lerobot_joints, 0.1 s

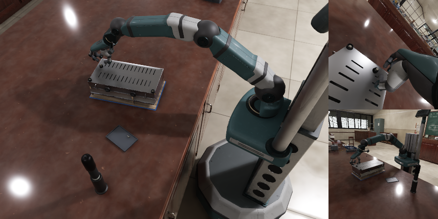R joints -13 49 54 40 0, 785 188 104, 0 0 -100, 97 23 0, 14, tips 18 26 107, 17 67 108, 6 44 74. Torso joints 439. Base. Camera 13 847 944, 34 -53 -78, -84 -53 -1
{"j1.pos": -13.4, "j2.pos": 49.1, "j3.pos": 53.8, "j4.pos": 40.1, "j5.pos": 0.0, "grip.pos": 15, "thumb_x.pos": 17.6, "thumb_y.pos": 26.2, "thumb_z.pos": 106.7, "index_x.pos": 17.3, "index_y.pos": 67.5, "index_z.pos": 107.9, "middle_x.pos": 6.4, "middle_y.pos": 43.8, "middle_z.pos": 74.4, "t1.pos": 438.7, "forward.pos": 0.0, "left.pos": 0.0, "turn_left.pos": 0.0}

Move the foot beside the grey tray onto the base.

{"j1.pos": -13.4, "j2.pos": 48.8, "j3.pos": 51.6, "j4.pos": 42.7, "j5.pos": 0.0, "grip.pos": 15, "thumb_x.pos": 17.7, "thumb_y.pos": 26.4, "thumb_z.pos": 107.1, "index_x.pos": 17.2, "index_y.pos": 67.6, "index_z.pos": 107.9, "middle_x.pos": 6.4, "middle_y.pos": 43.8, "middle_z.pos": 74.6, "t1.pos": 438.7, "forward.pos": 0.1, "left.pos": 0.0, "turn_left.pos": 0.0}
